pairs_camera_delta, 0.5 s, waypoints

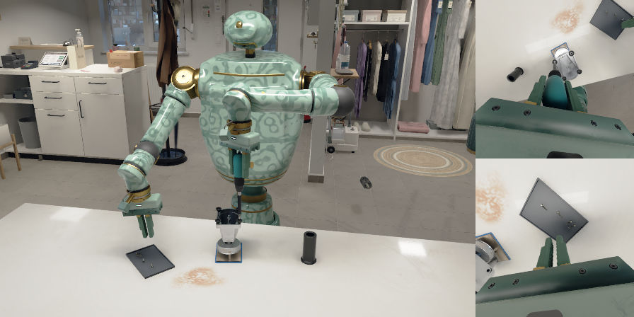R -274 228 1259, 12 93 34, -99 9 11, 8. L 5 37 1180, 0 94 35, -76 -22 61, 34. Base. Camera 735, 0 -94 -35

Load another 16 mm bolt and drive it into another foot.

R: position x=-16 y=+33 z=-7 rotation rx=-0.9 ry=-22.5 rz=-1.4 grip=+1 | L: position x=+0 y=-1 z=+0 rotation rx=+0.5 ry=-0.2 rz=+0.0 grip=-10 | base forward=+0 left=-1 turn_left=+0.0
